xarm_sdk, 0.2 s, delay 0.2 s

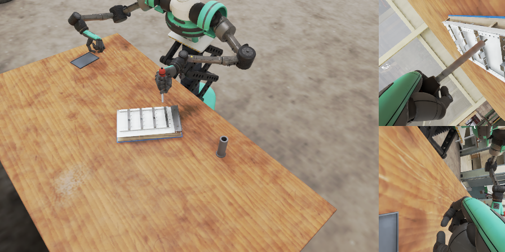R 548 -282 75, 39 39 -83, -69 72 1, 2, tips 18 35 106, 18 60 108, 6 43 74, -10 40 66, -22 39 60. L 624 331 190, 71 70 -12, -68 72 17, 0, tips 35 -64 103, 20 -38 67, 5 -36 67, -9 -33 63, -22 -31 61. Base. Camera 1405 1048 1115, -55 -39 -74, -63 77 6
right.set_servo_cartesian([548.2, -282.0, 74.5, 179.6, 33.6, -136.3])
right.set_gripper_position(14)
right.move_thumb(17.6, 34.9, 106.2)
right.move_index(18.4, 59.5, 107.6)
right.move_middle(6.3, 43.3, 74.3)
right.move_ring(-10.1, 40.1, 65.9)
right.move_little(-21.7, 38.6, 59.8)
left.set_servo_cartesian([623.5, 330.6, 189.9, 124.6, 78.0, 168.5])
left.set_gripper_position(0)
left.move_thumb(35.2, -64.1, 102.7)
left.move_index(20.1, -38.0, 67.3)
left.move_middle(5.4, -36.4, 67.3)
left.move_ring(-9.1, -32.5, 62.6)
left.move_little(-21.7, -31.1, 60.5)
base.move(0.0, 0.0, 0.0)

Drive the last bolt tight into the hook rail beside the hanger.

right.set_servo_cartesian([547.8, -281.9, 74.8, 179.6, 33.6, -136.3])
right.set_gripper_position(11)
right.move_thumb(17.6, 35.5, 106.3)
right.move_index(18.3, 59.7, 107.6)
right.move_middle(6.3, 43.3, 74.4)
right.move_ring(-10.1, 40.1, 66.0)
right.move_little(-21.5, 39.1, 59.4)
left.set_servo_cartesian([625.1, 346.3, 179.5, 125.8, 77.8, 169.7])
left.move_thumb(34.7, -65.3, 102.1)
left.move_index(20.1, -45.9, 57.2)
left.move_middle(5.1, -46.5, 59.7)
left.move_ring(-10.3, -43.4, 57.5)
left.move_little(-21.2, -39.1, 47.9)
base.move(0.1, 0.1, 0.0)
